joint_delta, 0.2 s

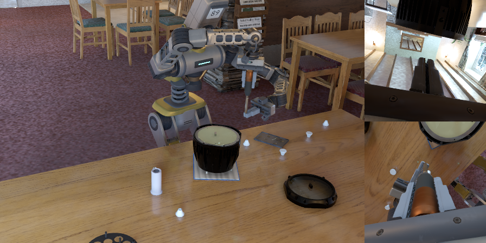R joints 131 12 -110 77 131 -91 109, 442 -30 350, 1 -1 -100, -77 -64 0, 31. L joints 59 41 -70 97 143 -41 102, 443 -20 206, -3 -99 -14, 100 -3 0, 2. Torso joints 358. Base. Camera 1605 -1303 991, -71 56 -44, 61 79 2

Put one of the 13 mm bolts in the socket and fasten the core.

R499503503498503500498469 L500499500500501501500503 B500500500
